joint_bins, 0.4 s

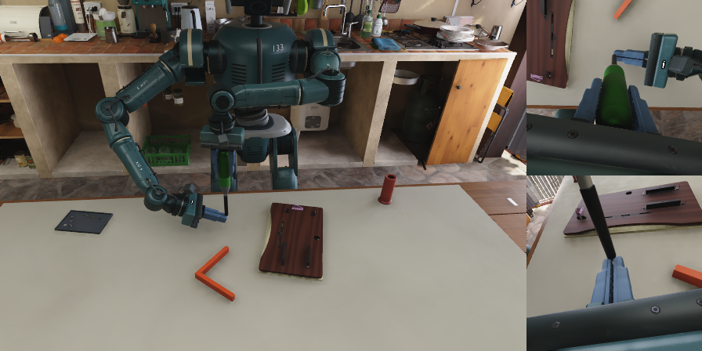R joints 54 51 -95 82 -20 46 -117, 421 -134 822, 1 92 -40, 100 -1 0, 2. L joints 90 -7 -89 74 -90 91 69, 421 -122 1004, 0 0 -100, -21 -98 0, 33. Torso joints 435. Base. Camera 1277 -111 1543, -83 10 -55, 10 99 2

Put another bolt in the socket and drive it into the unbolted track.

128 128 128 128 128 128 128 39 128 128 128 128 128 128 128 0 128 128 128 128
